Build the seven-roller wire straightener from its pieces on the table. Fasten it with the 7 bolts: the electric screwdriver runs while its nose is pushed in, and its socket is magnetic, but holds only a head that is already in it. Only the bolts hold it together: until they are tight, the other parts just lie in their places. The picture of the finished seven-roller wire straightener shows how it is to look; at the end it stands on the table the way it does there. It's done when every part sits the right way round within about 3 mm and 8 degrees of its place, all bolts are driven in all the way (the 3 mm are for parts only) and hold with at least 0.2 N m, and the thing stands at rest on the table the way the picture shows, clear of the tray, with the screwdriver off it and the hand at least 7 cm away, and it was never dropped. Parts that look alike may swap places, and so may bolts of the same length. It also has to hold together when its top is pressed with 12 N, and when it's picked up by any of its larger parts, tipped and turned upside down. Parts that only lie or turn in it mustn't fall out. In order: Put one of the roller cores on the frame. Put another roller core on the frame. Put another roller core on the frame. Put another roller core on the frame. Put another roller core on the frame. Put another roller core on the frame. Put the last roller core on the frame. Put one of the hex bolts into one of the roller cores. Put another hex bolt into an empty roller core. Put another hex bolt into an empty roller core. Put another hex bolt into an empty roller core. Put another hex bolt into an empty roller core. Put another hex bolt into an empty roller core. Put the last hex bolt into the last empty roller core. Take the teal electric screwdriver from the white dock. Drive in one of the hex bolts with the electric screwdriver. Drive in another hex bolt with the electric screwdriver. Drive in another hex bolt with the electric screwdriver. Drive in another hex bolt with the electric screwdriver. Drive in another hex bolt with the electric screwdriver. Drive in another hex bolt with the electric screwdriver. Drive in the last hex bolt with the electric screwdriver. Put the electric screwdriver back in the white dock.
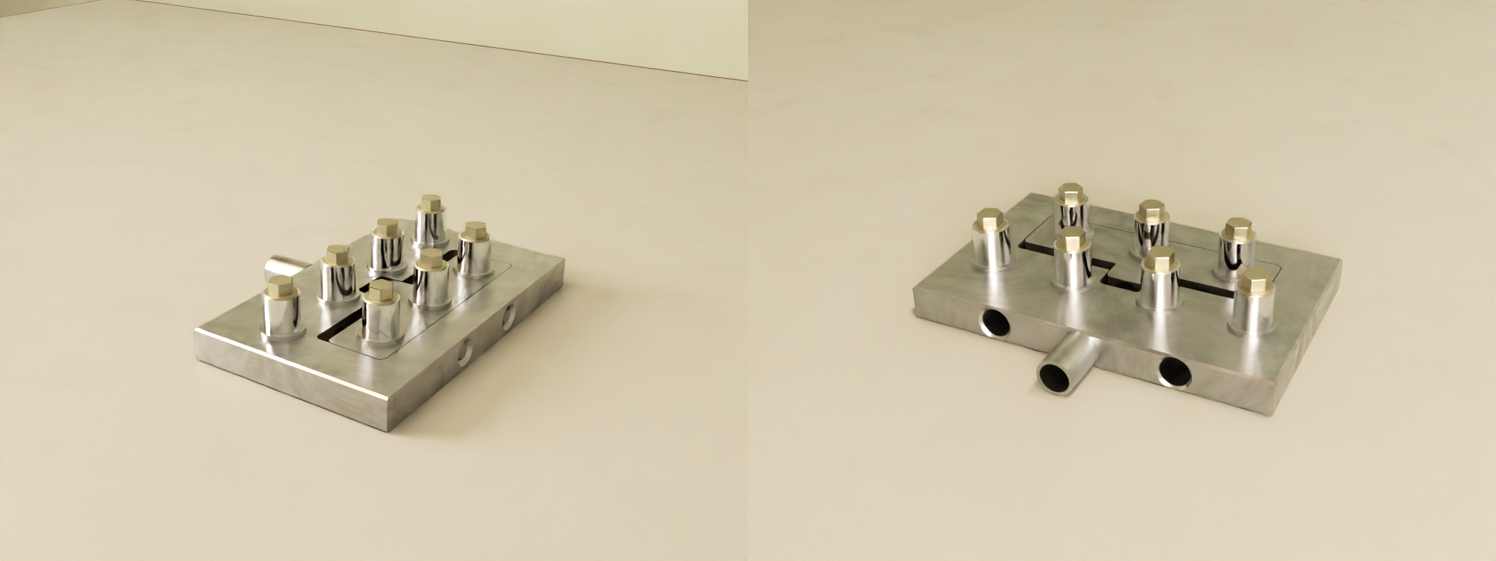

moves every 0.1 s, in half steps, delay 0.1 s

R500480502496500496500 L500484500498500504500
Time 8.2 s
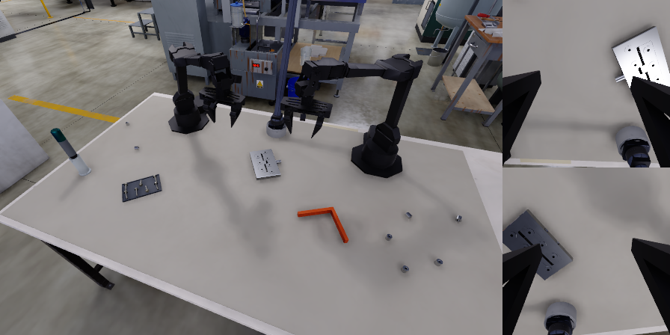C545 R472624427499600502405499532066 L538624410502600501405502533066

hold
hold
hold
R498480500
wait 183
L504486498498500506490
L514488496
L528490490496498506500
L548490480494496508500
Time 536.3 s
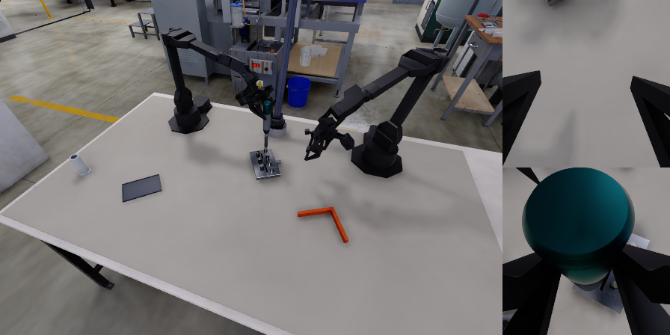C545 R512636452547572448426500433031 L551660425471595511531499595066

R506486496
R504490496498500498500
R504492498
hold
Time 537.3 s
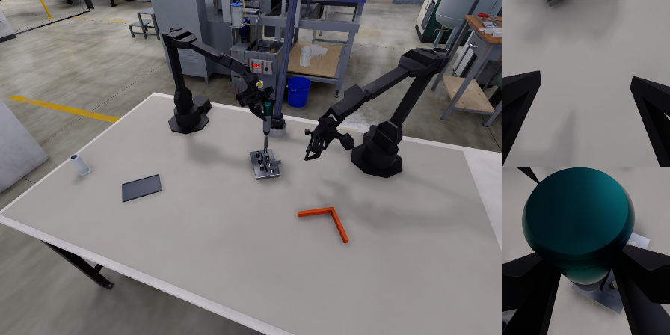C545 R512637451546572448426500433031 L551660425471595511531499595066

R498504500500500500500
R496510500502502502500
R492514500
R490516500502502504500
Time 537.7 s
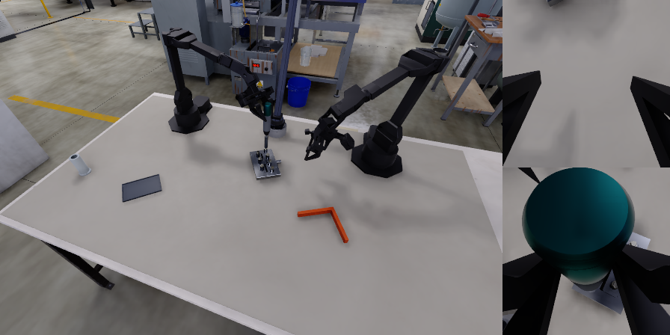C545 R512637451546572448426500433031 L551660425471595511531499595066

R488520500502502504500
R490520498
R492520498502502504500
R492520498
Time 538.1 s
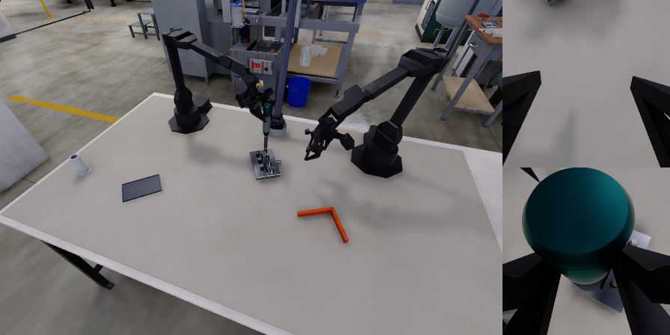C545 R512638451546572448425500434031 L551660425471595511531499595066

R492522498
hold
R494520498
R492520498
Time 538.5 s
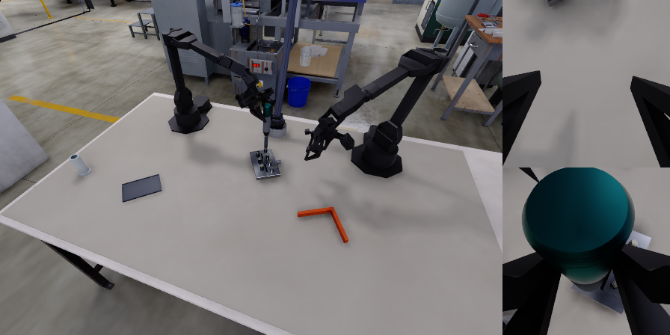C545 R512638451546572448425500434031 L551660425471595511531499595066

R492516498
hold
R494516498
hold
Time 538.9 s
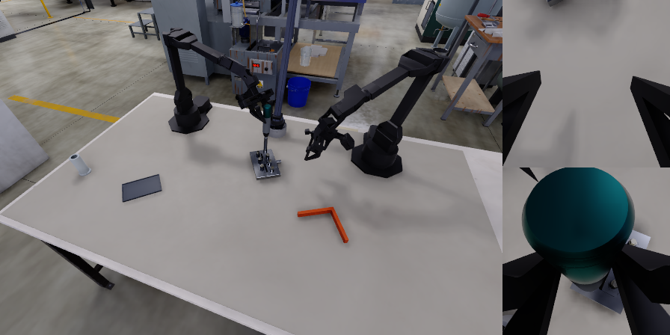C545 R512639451546572448425500434031 L551660425471595511531499595066

R492518498
hold
R492518500
hold
